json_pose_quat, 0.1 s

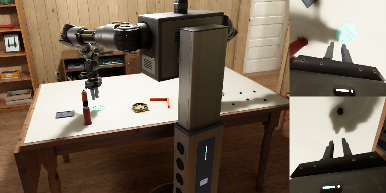R 265 -335 826, 0 0 -100, -98 19 0, 26. L 558 281 858, 0 0 -100, 53 -85 0, 24. Base. Camera -956 744 1509, 81 -44 -39, -49 -87 -3
{"right": {"position": [0.265, -0.335, 0.826], "rotation": [0.000, -0.637, 0.771, 0.000], "gripper": 0.026}, "left": {"position": [0.558, 0.281, 0.858], "rotation": [0.001, 0.961, 0.275, 0.001], "gripper": 0.024}, "base": [0.000, 0.000, 0.000]}

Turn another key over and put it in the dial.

{"right": {"position": [0.260, -0.339, 0.814], "rotation": [0.000, -0.613, 0.790, 0.000]}, "left": {"position": [0.558, 0.281, 0.857]}}
